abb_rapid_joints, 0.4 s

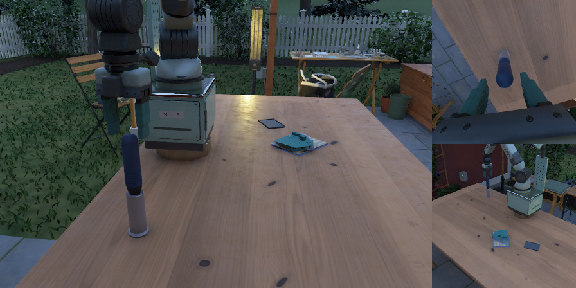R joints 72 30 -24 109 16 44 -2, 0 -482 1009, 0 0 -100, 98 -21 0, 60. Camera 261 -1102 1241, -12 92 -38, 99 13 0
MoveAbsJ [71.9,29.8,-23.6,109.5,16.2,44.1,-2.4], vmax, fine, tool0;
g_MoveTo 60.0;

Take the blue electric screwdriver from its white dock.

MoveAbsJ [74.9,37.0,-20.1,111.0,20.4,35.5,-6.0], vmax, fine, tool0;
